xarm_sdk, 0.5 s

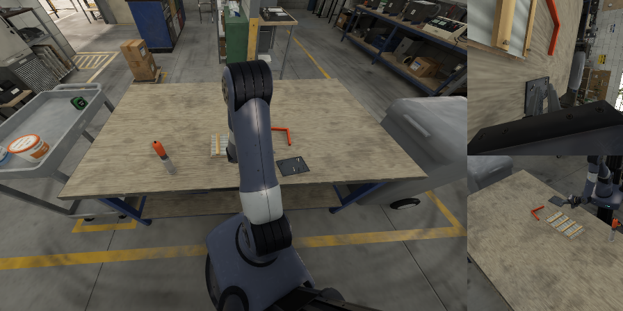R 359 -248 78, -3 -89 -46, 30 -44 84, 11. Base. Camera 8 122 688, 55 -25 -80, -42 -91 0
arm.set_servo_cartesian([359.4, -248.5, 77.9, 118.5, 16.1, 6.9])
arm.set_gripper_position(89)
base.move(0.0, 0.0, 0.0)

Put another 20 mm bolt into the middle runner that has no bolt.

arm.set_servo_cartesian([344.4, -252.8, 71.5, 128.6, 38.2, 33.8])
base.move(-0.1, 0.0, 0.0)
